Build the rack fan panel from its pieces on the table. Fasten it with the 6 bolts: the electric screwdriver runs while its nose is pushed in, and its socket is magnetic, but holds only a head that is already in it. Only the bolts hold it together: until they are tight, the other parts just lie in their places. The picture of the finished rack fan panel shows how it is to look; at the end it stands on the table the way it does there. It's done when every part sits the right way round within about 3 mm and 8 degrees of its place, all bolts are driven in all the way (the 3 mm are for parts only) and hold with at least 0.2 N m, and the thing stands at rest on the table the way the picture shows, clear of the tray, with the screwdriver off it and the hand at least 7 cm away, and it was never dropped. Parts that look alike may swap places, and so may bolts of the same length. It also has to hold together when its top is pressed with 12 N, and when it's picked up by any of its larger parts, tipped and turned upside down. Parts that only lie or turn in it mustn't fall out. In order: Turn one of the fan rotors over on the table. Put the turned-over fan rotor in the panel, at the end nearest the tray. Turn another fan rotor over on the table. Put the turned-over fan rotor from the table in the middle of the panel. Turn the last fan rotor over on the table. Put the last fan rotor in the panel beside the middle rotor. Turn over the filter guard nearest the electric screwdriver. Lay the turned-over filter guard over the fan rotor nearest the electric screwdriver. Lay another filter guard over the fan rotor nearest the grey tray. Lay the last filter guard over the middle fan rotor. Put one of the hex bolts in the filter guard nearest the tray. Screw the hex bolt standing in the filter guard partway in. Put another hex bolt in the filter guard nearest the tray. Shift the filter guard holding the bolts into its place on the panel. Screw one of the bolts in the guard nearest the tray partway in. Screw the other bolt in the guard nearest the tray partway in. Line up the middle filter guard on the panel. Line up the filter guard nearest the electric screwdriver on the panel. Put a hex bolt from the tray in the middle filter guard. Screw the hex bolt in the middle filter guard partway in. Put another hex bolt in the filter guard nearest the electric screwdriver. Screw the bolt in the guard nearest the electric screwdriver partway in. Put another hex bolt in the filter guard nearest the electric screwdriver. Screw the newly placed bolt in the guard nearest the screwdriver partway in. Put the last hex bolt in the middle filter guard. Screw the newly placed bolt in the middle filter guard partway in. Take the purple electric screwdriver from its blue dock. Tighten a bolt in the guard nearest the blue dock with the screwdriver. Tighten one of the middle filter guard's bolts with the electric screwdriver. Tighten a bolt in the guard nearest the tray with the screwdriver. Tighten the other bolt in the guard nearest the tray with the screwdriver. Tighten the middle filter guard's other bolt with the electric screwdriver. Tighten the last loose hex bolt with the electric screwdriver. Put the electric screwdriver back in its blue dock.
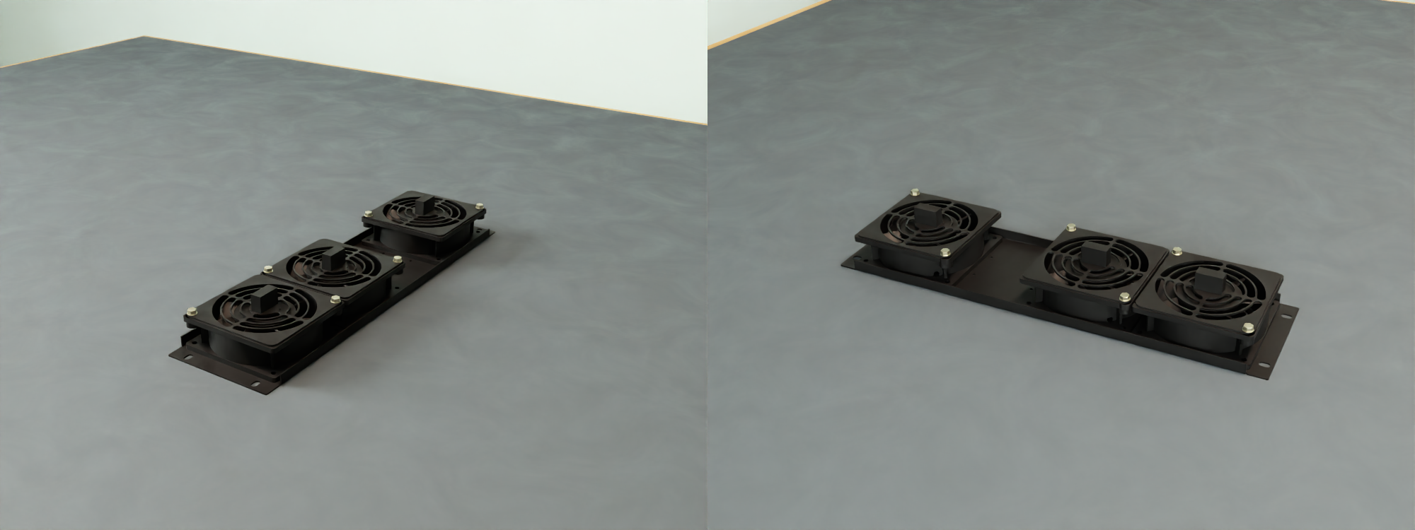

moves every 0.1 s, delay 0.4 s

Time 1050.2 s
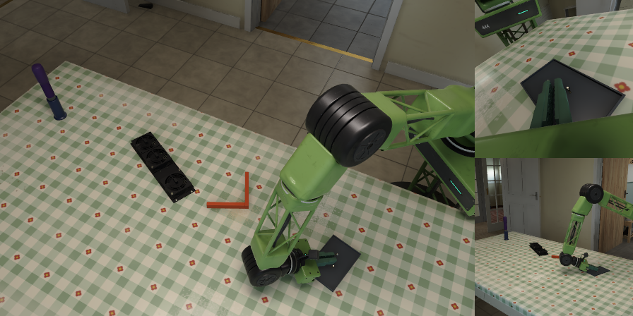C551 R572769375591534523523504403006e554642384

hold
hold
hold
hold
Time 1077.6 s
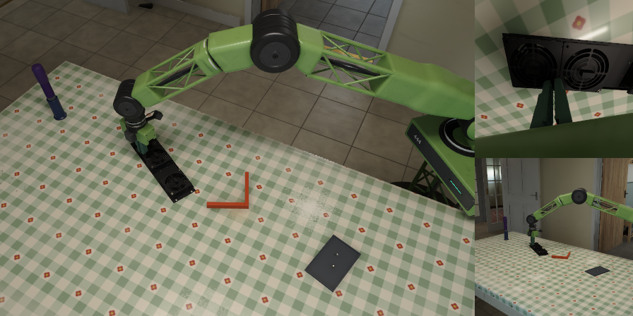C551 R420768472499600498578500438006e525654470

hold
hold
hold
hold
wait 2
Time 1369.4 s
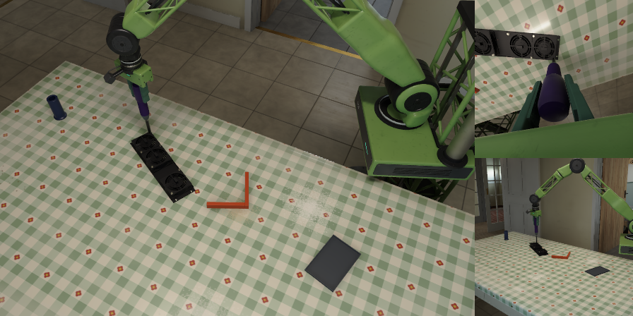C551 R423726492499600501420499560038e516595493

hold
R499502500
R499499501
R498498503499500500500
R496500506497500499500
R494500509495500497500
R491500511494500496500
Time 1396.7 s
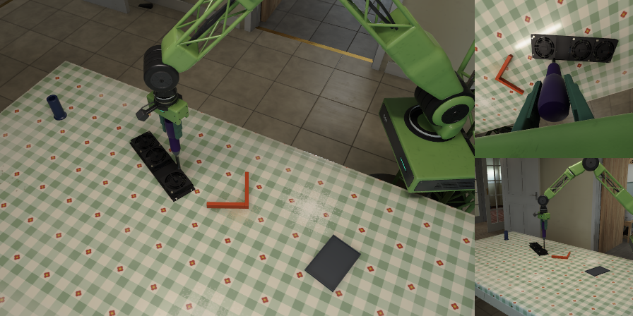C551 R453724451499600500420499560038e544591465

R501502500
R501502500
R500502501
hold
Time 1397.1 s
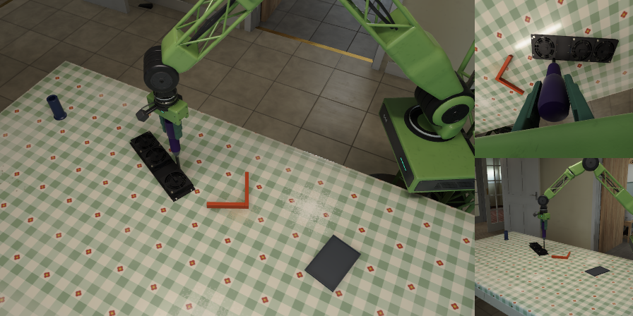C551 R453724451499600500420499560038e544591465

R500503500
R501502500
hold
R501502501
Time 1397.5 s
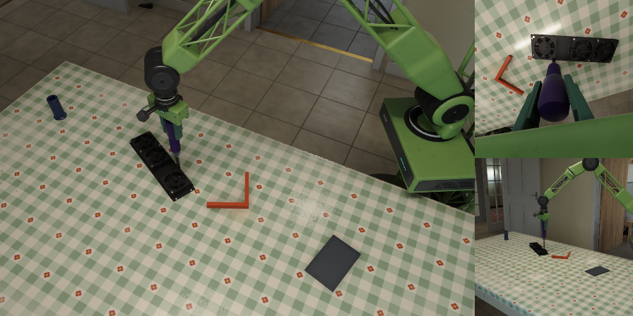C551 R453724451499600500420499560038e544591465

hold
R500503500
R500503500
hold
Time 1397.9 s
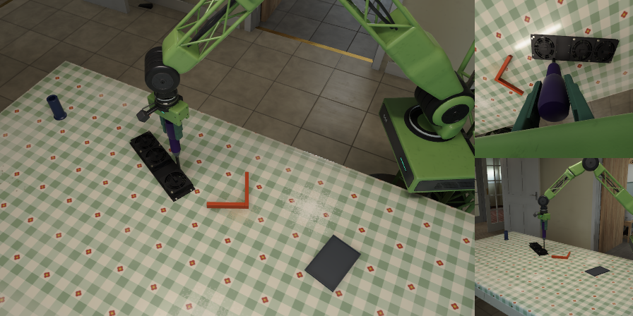C551 R453725451498600499420499560038e544591465

R500503500
hold
hold
R500503500
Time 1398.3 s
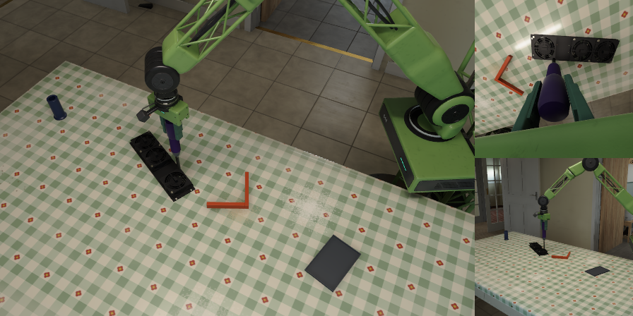C551 R453725451498600499420499560038e543591465

hold
hold
R501503500
hold
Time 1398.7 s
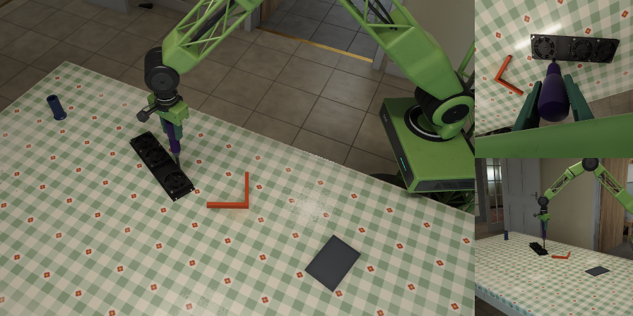C551 R453725451499600499420499560038e543592465

hold
hold
hold
hold
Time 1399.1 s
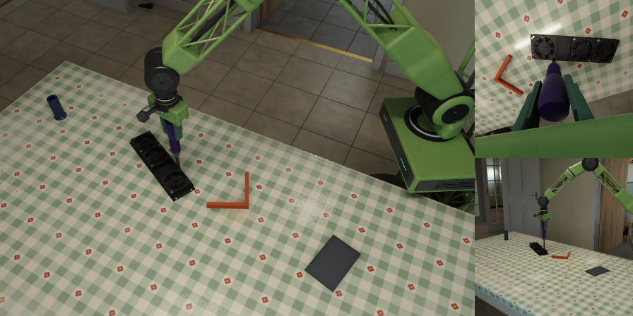C551 R453725451499600500420499560038e543592465

hold
hold
hold
hold
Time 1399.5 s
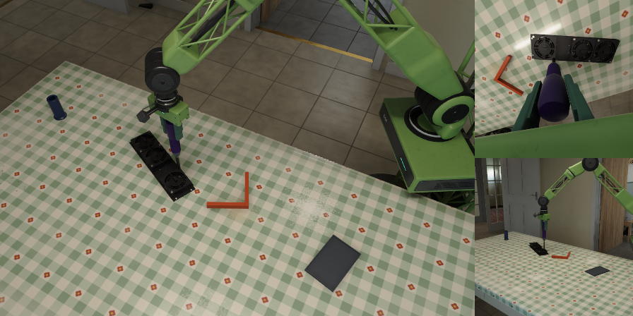C551 R453725451498600500420499560038e543592465

hold
hold
hold
hold
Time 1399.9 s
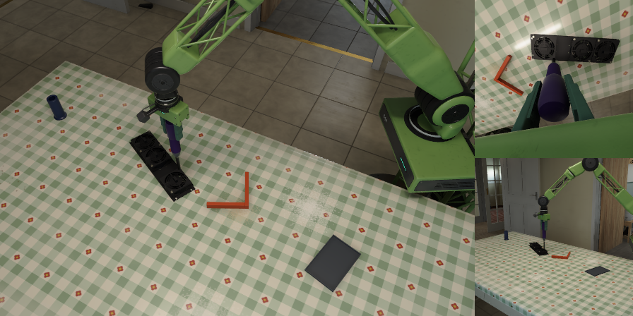C551 R453726451498600500420499560038e543592465

hold
R499501500
R498499502
R496500505498500498500
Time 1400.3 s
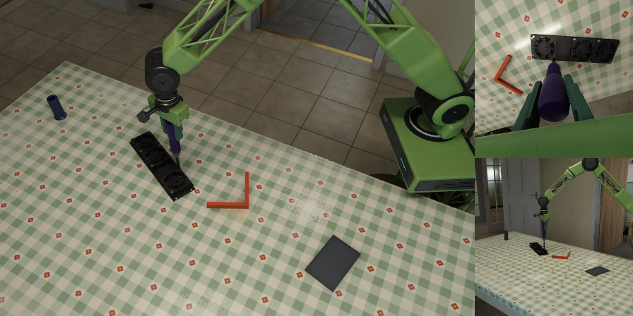C551 R453726451498600500420499560038e543592465

R494500508496500497500
R492500511495500496500
R491500512494500495500
R489501513493500495500
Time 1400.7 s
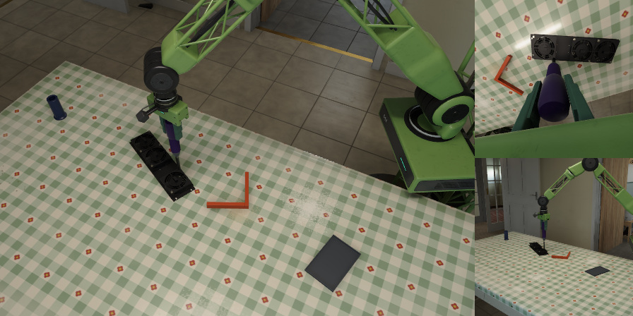C551 R453725451499600500420500560038e543592465

R488502514492500495500
R488502515492500495500
R488503514492501495500
R489503514492501495500
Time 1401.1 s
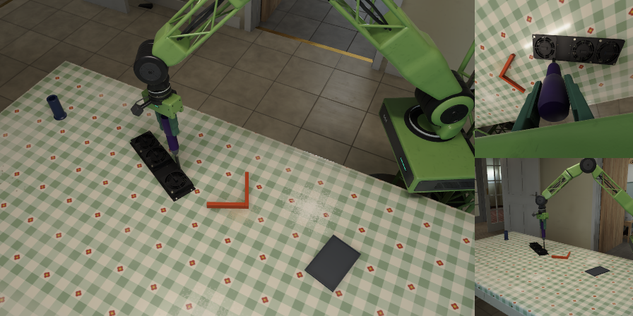C551 R450725455507599490421512560038e538596471

R490503514492500495500
R491502513493500495500
R492503511494500495500
R495502507495500496500
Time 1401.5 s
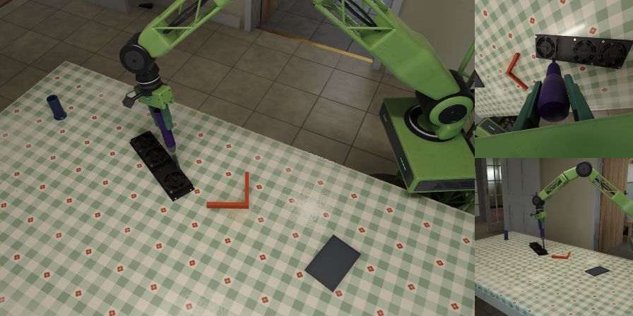C551 R445726461517596476423528557038e531604479

R496500505496500497500
R498498504
R498497504
hold
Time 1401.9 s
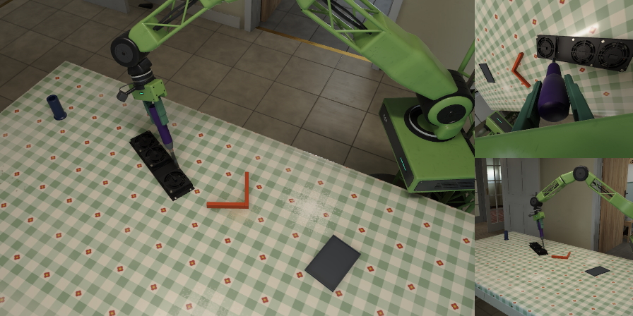C551 R442728466523591466425539554038e524612486

hold
R500498500
R500498500
hold
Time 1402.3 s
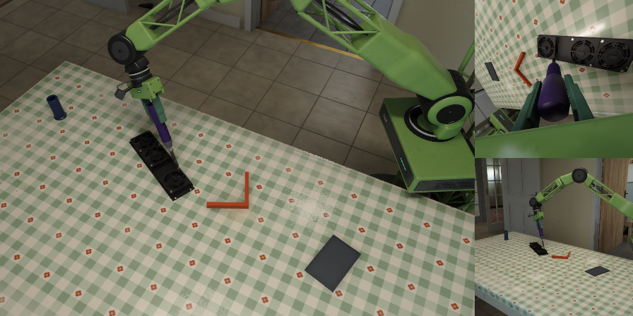C551 R440728468526589462427544552038e523614488

hold
hold
hold
hold
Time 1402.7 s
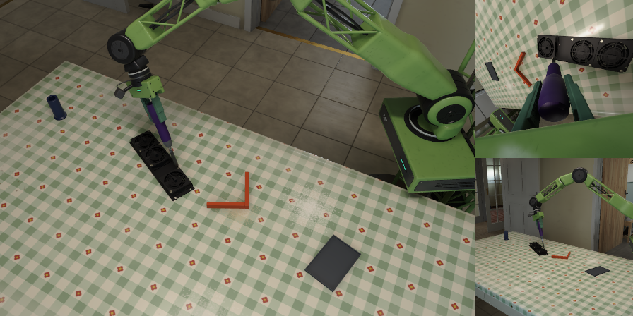C551 R440728468526589462427544552038e523614488

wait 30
R500498500
R499491500499498501500
R499483499499494502500
R500481493499486507500
R502486485498476511500
R504489480498471513500
R504491480498469513500
R505491480498469513500
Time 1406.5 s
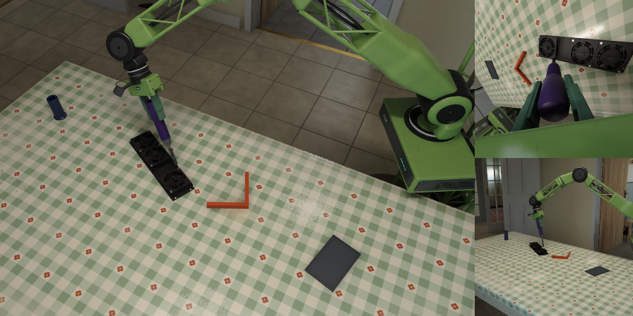C551 R440724468526589462424543549038e524613488

R504492481498469512500
R504492480499469511500
R502492480499468511500
R502493479499468511500
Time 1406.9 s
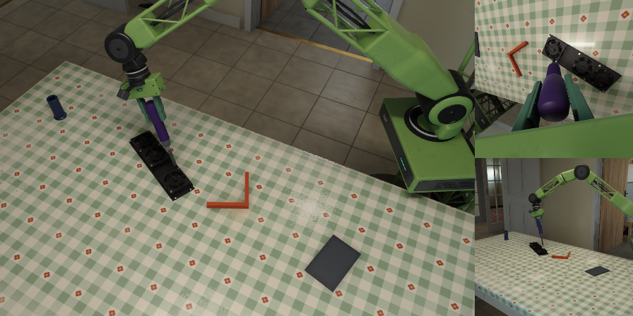C551 R441720462524592469406530519038e528607481

R502493480499468510500
R502495480500468509500
R502496481501468508500
R503496481501468508500
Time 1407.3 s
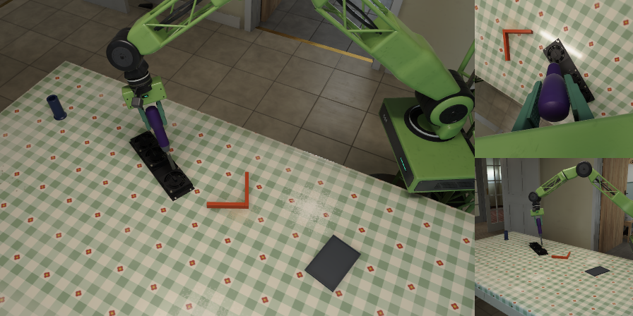C551 R443717453519596478405513473038e532602473

R503496481500467508500
R504497480501467507500
R504498480501468506500
R504499480502467506500
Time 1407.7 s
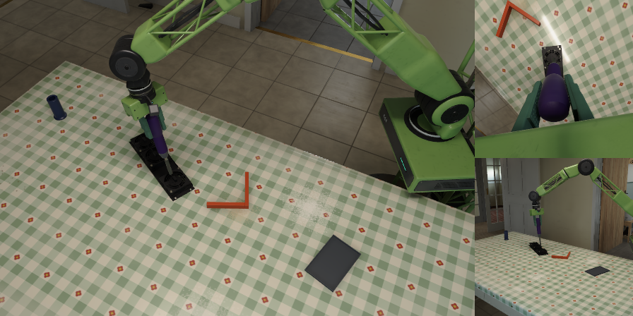C551 R444715444513598486432499427038e536599465

R504500482502468506500
R504500483502471505500
R503499485502475504500
R502498489501482503500
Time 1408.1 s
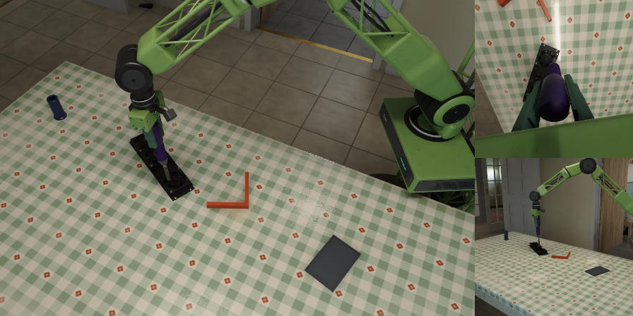C551 R445715437508599492469495405038e540596459

R502498492501489502500
R501499497501494501500
hold
hold
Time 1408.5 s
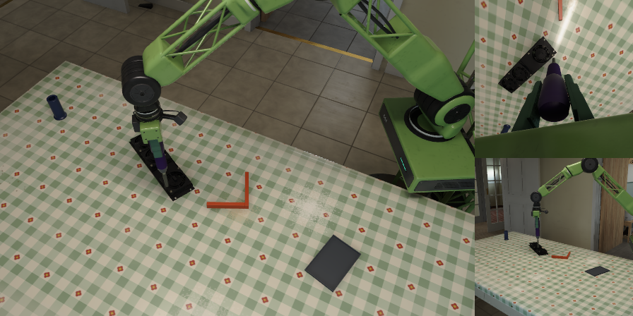C551 R446715430502600497515497401038e543594453

hold
hold
hold
hold
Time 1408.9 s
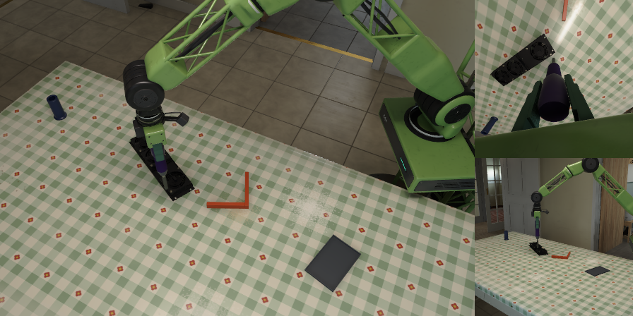C551 R447715427500600499530499405038e544594451

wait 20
R502502502
R504508506
R505512508
R505512507
R504510504
R502508502
R500506501
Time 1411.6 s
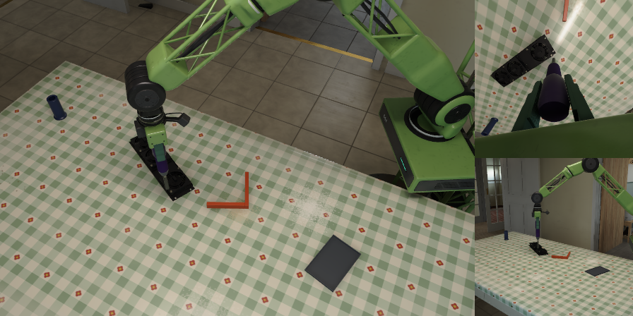C551 R448717428500600499530499404038e543594452

R500502500
hold
hold
hold
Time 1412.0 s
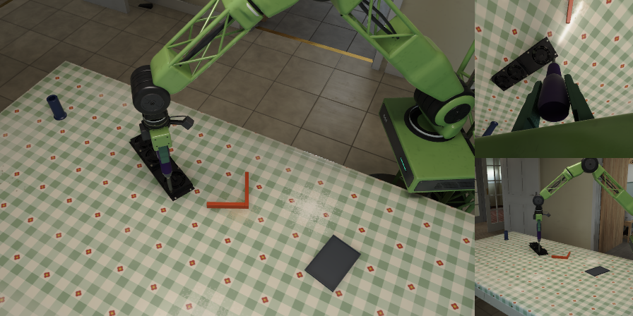C551 R449722430500600499530499404038e542595453

hold
R500500500
R500501500
R500501500
R500501499
R500501499
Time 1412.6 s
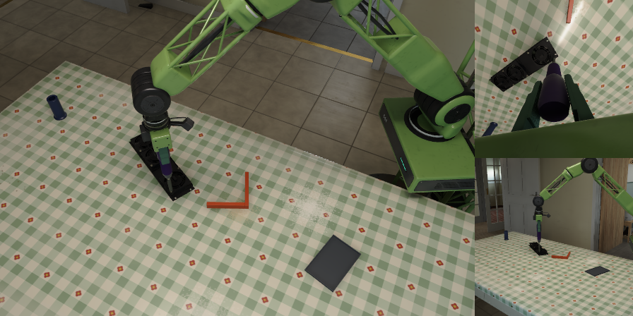C551 R449723430500600499530499404038e542595453

hold
R500501500
R500502500
hold
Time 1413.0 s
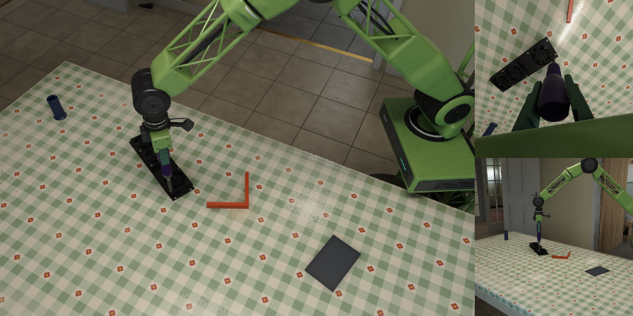C551 R449724430500600499530499404038e542596452

R501502500
hold
R500501500
R499502500
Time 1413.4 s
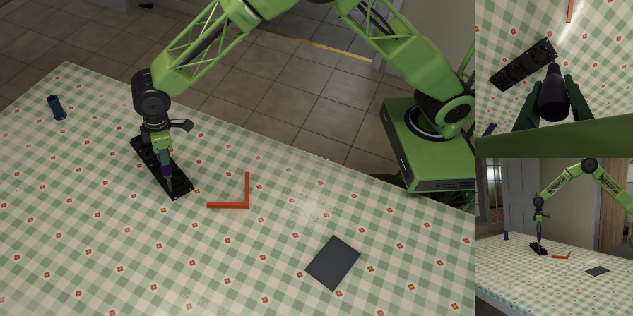C551 R449724430500600499530499404038e541596452

R500503500
R500503500
hold
hold
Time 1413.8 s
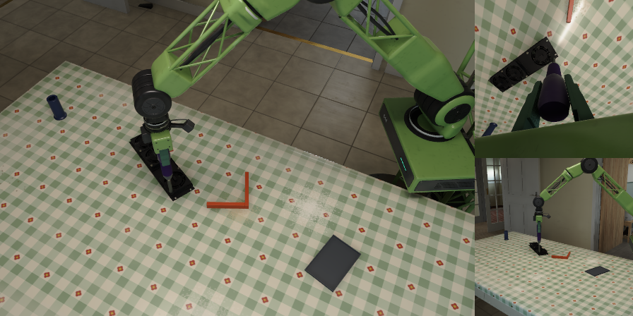C551 R449724430500600499530499404038e542596452

hold
R499503500
hold
hold
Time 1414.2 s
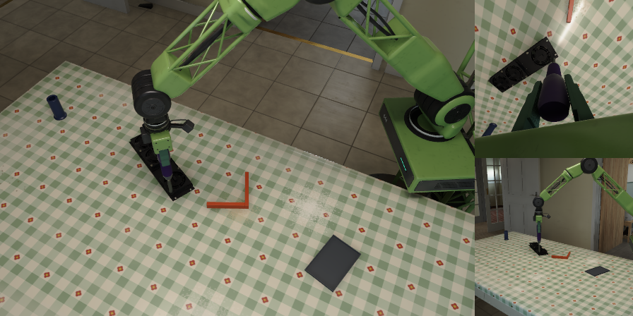C551 R449725430500600499530499404038e541596452

hold
R500503499
hold
R500503499
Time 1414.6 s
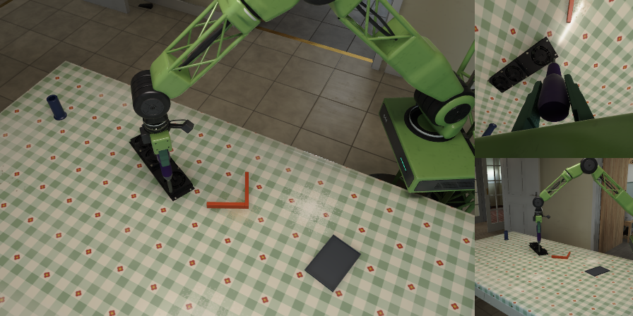C551 R449725430500600499530499404038e541596452

R500503500
R500504500
hold
hold
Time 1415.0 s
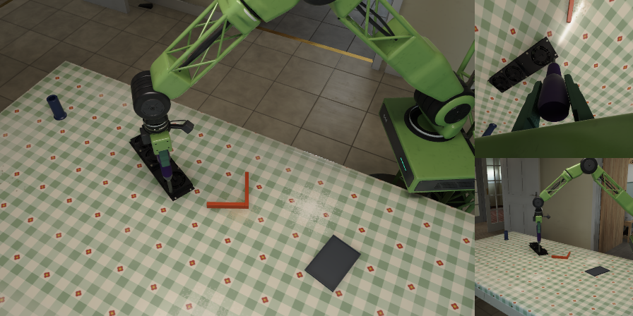C551 R449725430500600500530500404038e541596452

R500503499
hold
R500504499
hold
